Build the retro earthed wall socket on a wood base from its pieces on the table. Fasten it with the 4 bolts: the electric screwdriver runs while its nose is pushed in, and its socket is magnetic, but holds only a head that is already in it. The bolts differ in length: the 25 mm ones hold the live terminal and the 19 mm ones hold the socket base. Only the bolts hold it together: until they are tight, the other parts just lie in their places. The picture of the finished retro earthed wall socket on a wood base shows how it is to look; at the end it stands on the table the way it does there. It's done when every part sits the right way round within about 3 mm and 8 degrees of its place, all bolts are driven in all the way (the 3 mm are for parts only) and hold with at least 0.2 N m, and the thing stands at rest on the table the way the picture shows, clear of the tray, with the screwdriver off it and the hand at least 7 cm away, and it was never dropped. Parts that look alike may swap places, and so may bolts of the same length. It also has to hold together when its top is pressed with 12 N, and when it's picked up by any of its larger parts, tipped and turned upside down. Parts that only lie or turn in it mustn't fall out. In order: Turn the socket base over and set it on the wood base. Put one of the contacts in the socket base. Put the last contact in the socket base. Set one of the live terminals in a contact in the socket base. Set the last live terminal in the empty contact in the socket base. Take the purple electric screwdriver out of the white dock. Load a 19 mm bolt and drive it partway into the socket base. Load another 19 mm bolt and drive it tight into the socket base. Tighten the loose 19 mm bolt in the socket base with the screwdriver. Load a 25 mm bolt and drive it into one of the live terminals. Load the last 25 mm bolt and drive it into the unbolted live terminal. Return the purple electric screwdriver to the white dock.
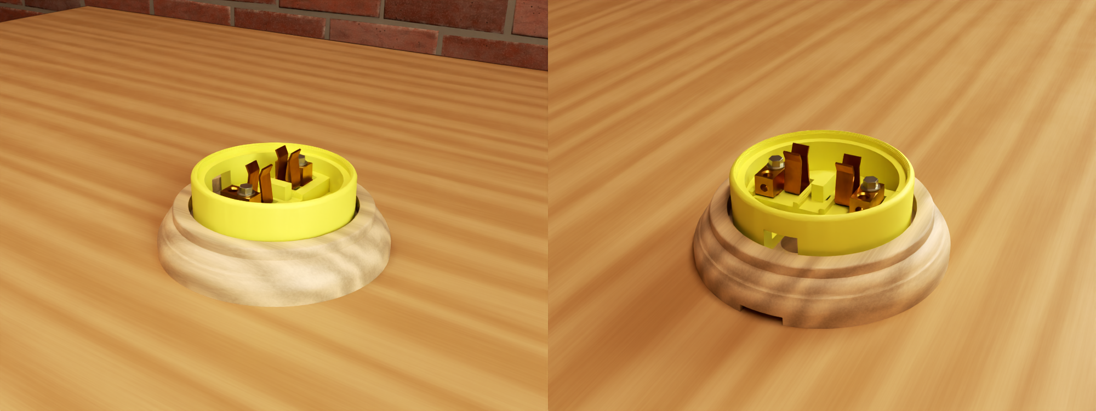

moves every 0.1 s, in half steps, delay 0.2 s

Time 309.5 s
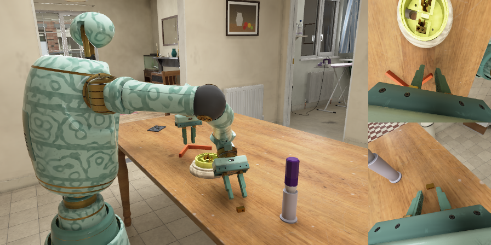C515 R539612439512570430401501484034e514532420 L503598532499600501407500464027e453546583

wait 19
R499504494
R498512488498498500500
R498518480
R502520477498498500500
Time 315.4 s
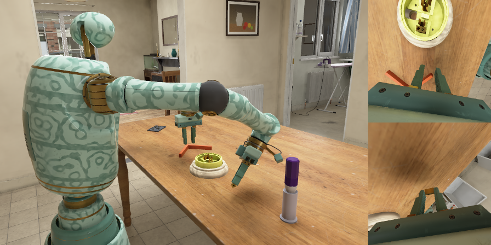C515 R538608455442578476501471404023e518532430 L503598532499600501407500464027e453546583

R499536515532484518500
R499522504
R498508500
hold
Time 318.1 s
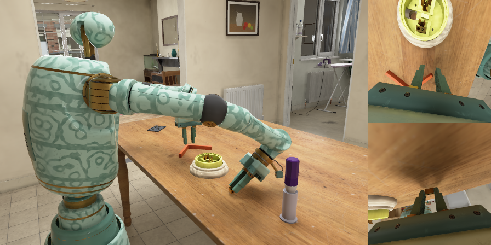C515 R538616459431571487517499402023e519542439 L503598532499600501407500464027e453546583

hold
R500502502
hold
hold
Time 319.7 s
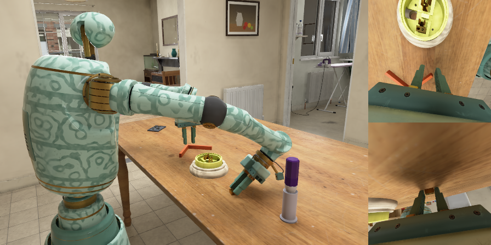C515 R539617459431572488517500402037e519543440 L503598532499600501407500464027e453546583

R504494501500500498500
R513484502501500494500
R512480500502500481500
R506482499507500462500
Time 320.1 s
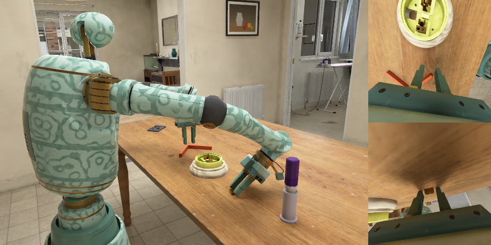C515 R539616459432572488517499402032e519542440 L503598532499600501407500464027e453546583

R498486498508500449505
R496486499509500445500
R496486501509500445496
R496488503509500445500
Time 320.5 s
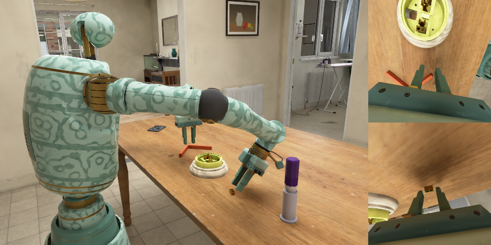C515 R540613459455589491518499402037e514533419 L503598532499600501407500464027e453546583

R496488503510500449500
R494490501508500458500
R496492501506500470500
R496496501503500485500
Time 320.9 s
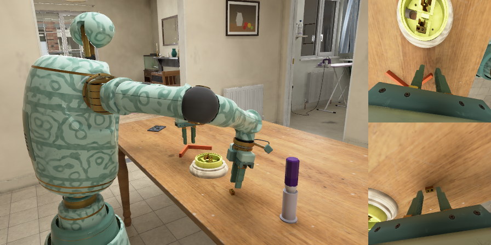C515 R540611459491600497517499402033e505531404 L503598532499600501407500464027e453546583

hold
hold
hold
hold
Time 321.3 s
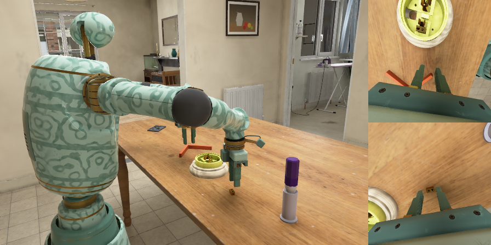C515 R539610459502600499517499401033e503531401 L503598532499600501407500464027e453546583

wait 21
R500500500
R500510500
R498520502
R498528500500498502500
R498532500
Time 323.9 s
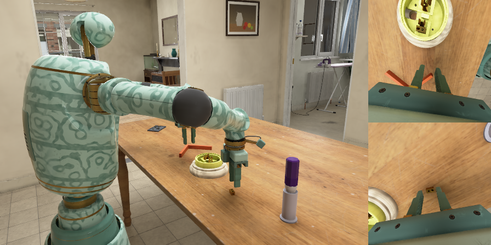C515 R540612459501600499517499401033e504532402 L503598532499600501407500464027e453546583

R498528498e508502509
R498518500
R500506500
hold
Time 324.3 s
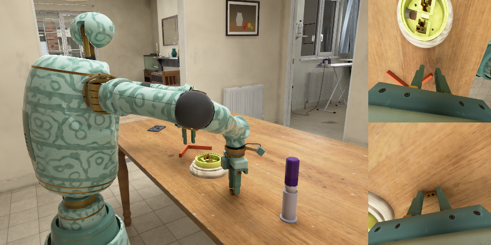C515 R539618459500600499518499402033e505532404 L502598532499600501407500464027e453547584

hold
R498500500500500500484
hold
hold
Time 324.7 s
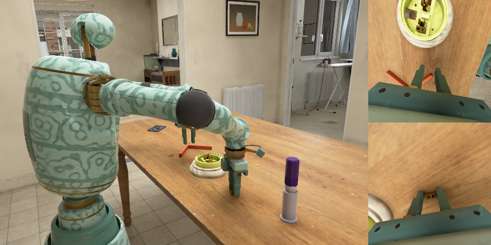C515 R539618459500600499518499402033e505532404 L503598532499600501407500464027e453546584

hold
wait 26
R500492500 L497498507
R500480500 L492498520
R498464509500492500500 L482496544
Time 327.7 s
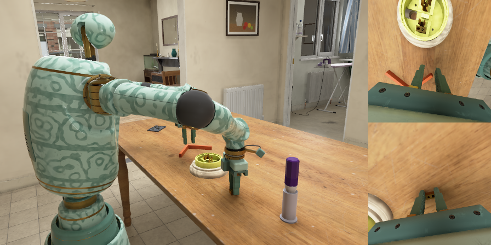C515 R539619459500600499518499402023e505532404 L503598532499600501407500464027e453546584

R491454524500474500500 L471494569
R486454544500452500500 L465492589
R480462561500430500500 L461492600
R477470570500418500500 L459492602
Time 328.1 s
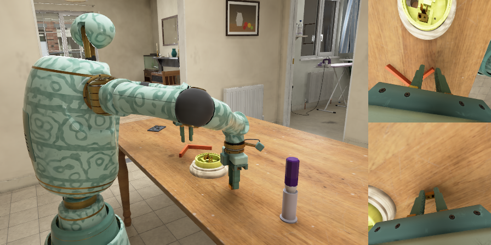C515 R538611462501600500530499405023e506530404 L498597543500600501407500464027e447546596

R474474574500414500500 L457492600
R472472575500414500500 L454492599
R470472573500414500500e527476554 L455492601e427500561
R470474573500414500500 L456490605
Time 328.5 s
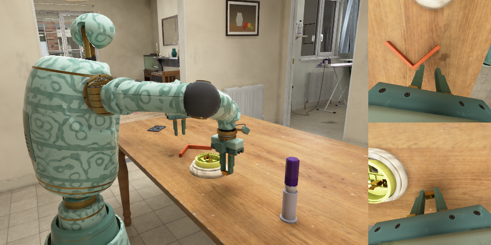C515 R533605477501600499578499437023e512527414 L490595564500600501407500464027e433545612

R472474573502414502500 L457490604
R474476573502414502500 L459492604
R474478573502416500500 L461490602
R477492560500432500500 L461490602
